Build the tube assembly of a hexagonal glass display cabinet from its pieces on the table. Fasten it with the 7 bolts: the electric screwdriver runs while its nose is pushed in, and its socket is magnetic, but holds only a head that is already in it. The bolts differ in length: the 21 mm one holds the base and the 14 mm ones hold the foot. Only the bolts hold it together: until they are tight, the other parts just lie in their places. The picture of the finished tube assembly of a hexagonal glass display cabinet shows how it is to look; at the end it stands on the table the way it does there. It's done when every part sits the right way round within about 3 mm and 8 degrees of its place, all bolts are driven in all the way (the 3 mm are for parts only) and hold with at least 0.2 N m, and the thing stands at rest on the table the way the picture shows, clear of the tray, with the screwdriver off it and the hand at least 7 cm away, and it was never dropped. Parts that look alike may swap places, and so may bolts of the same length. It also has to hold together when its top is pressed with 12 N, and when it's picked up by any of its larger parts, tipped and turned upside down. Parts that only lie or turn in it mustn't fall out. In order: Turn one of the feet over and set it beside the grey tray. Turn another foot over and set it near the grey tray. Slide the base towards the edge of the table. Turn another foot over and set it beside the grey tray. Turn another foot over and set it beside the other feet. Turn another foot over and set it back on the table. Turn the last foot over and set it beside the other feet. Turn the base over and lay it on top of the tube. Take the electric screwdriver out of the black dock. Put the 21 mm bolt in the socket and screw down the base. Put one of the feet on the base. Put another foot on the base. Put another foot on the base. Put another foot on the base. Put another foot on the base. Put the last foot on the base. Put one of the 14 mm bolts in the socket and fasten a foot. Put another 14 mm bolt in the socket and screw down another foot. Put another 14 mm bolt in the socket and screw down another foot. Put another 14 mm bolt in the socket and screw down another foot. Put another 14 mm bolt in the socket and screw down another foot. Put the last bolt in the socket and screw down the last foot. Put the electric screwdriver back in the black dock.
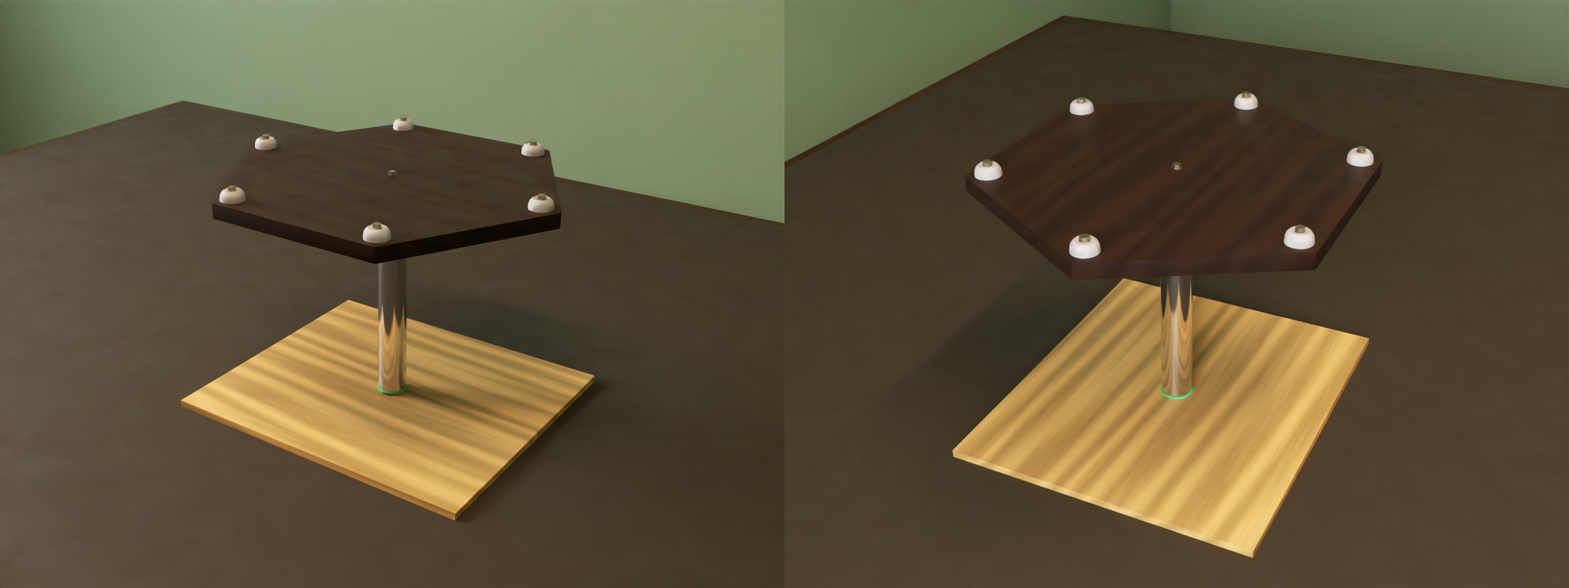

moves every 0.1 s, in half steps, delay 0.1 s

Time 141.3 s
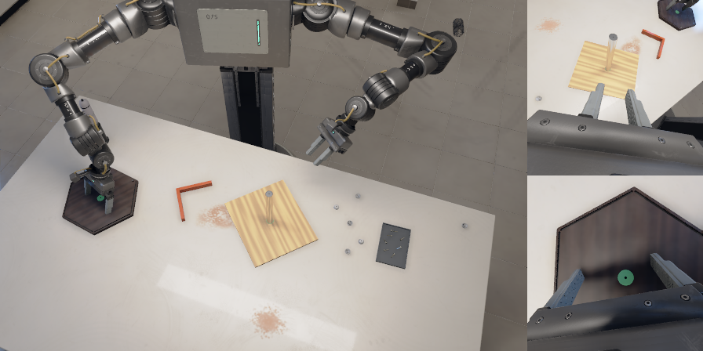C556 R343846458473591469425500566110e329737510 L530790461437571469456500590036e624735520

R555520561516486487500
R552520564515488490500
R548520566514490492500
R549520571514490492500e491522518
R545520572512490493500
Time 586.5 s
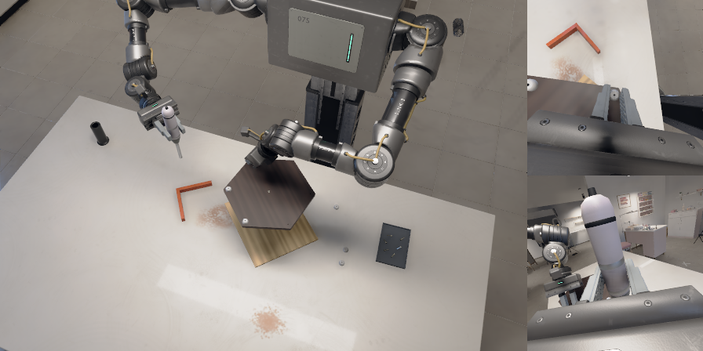C556 R431750455560500420420499440034e392718569 L481799468458585532562500579017e564739418

L503506500
L501500502
L502500499
hold
hold
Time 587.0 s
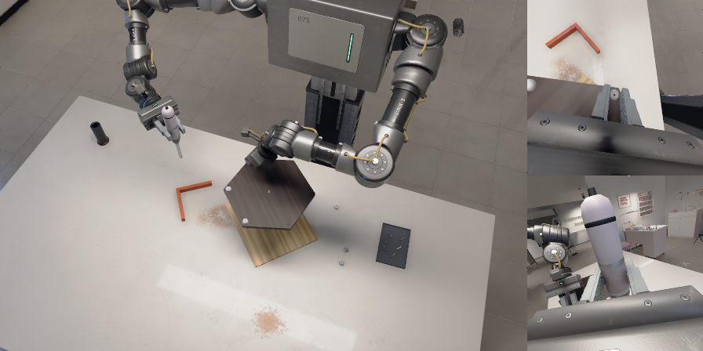C556 R431750455560500420420499440034e392718569 L481799469458585533562500579017e564740418

hold
L501500502
hold
hold
hold
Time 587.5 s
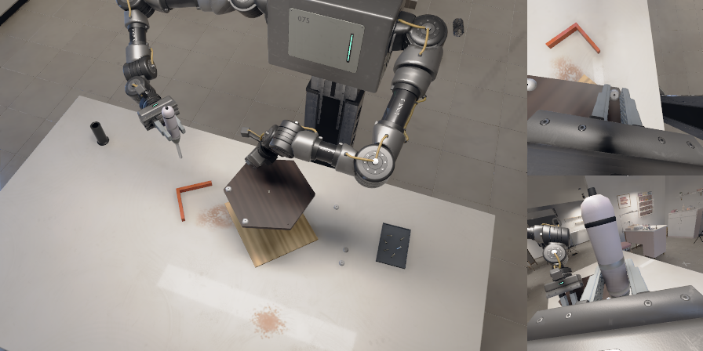C556 R431750455560500420420499440034e392718569 L481799468458585532562500579017e564740418

hold
hold
hold
hold
hold
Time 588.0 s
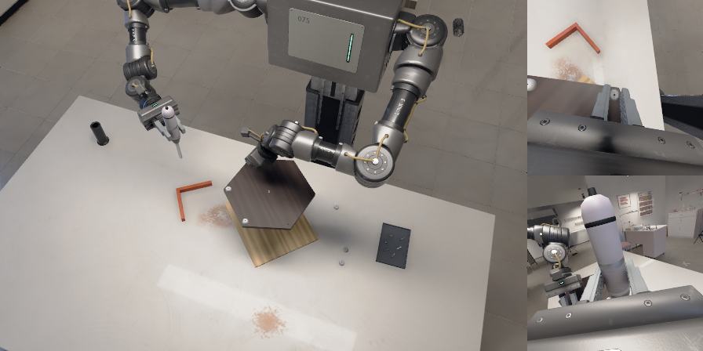C556 R431750455560500420420499440034e392718569 L481799469458585532562500579017e564740418

hold
hold
hold
hold
hold
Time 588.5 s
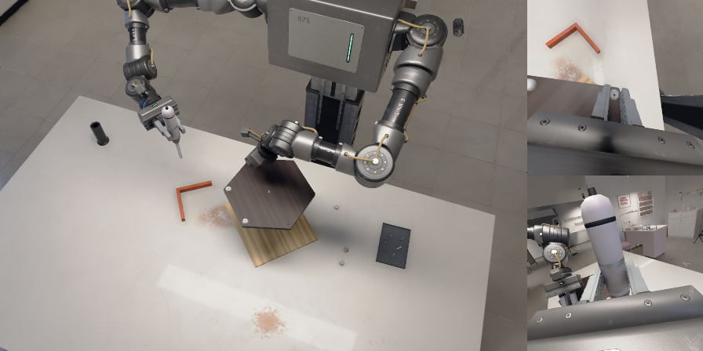C556 R431750455560500420420499440034e392718569 L481799469458585533562500579017e564740418

hold
hold
hold
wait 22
L502500499499500498515
L502500499499500498511
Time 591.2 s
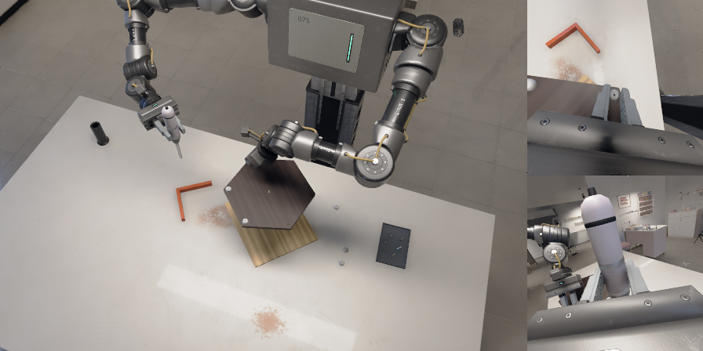C556 R431750455560500420420499440034e392718569 L481799469458585533562500579017e564740418

hold
hold
hold
hold
hold
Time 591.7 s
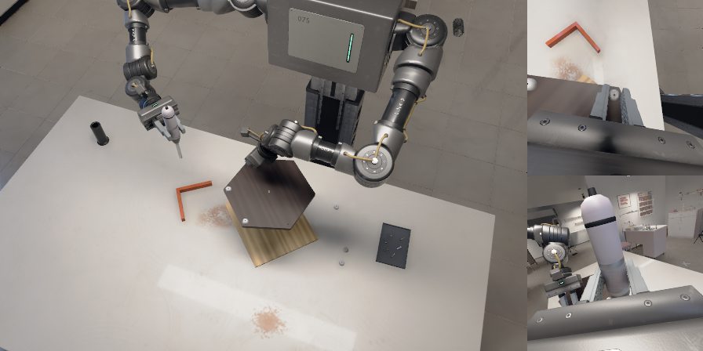C556 R431750455560500420420499440034e392718569 L481799468459585532562500579027e564739418

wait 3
L500494500
L500488500
L503474500500502500508
L508454501
L519432498500502500500
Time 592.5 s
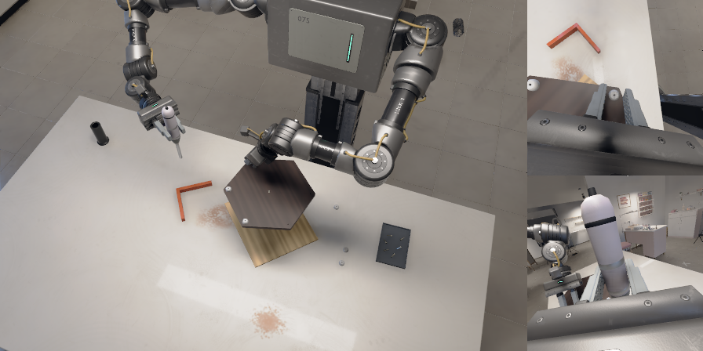C556 R431750455560500420420499440034e392718569 L481797468459585532562500578031e564738418

L532416495500502500500
L546410491500504500500
L560408485500506500500e540422463
L573414482500508500500e555414460
L583426482500510500500
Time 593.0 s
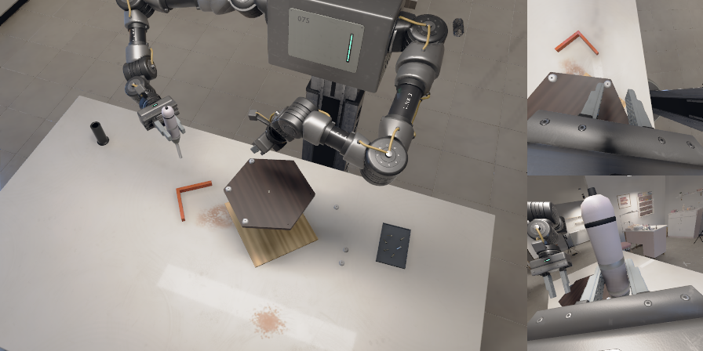C556 R431750455560500420420499440034e392718569 L489777467459585533564501577036e568724411

L593446481502510499500
L600474481502510499500
L599502482502510499500
L593530484502510499500
L583556485500510500500
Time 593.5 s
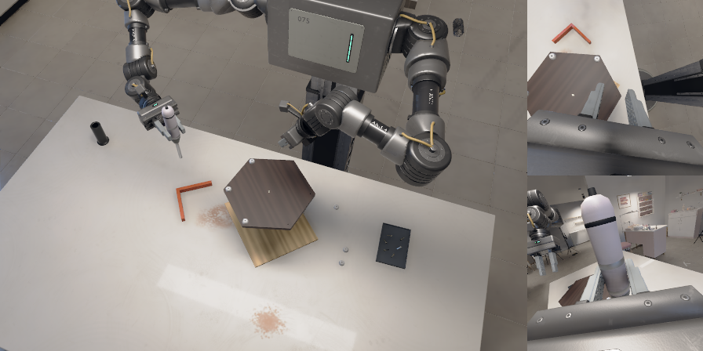C556 R431749455560500420420499440034e392718569 L512766462462585536570501571036e589714404

L576576485500510500500
L570588488502508499500e578556511
L565592488502506499500
L558594489500506500500
L553596493
